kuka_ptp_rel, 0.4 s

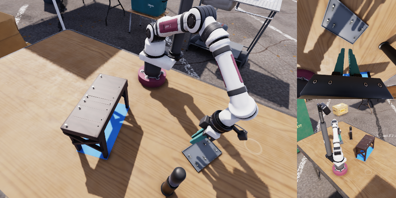R joints -54 54 69 -34 81 126, 310 352 84, 4 -25 -97, 100 1 4, 12. Camera 645 293 619, -59 -28 -76, -49 87 7

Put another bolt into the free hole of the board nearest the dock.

PTP_REL {A1 -3.66, A2 6.46, A3 -6.78, A4 8.92, A5 -1.82, A6 23.14}
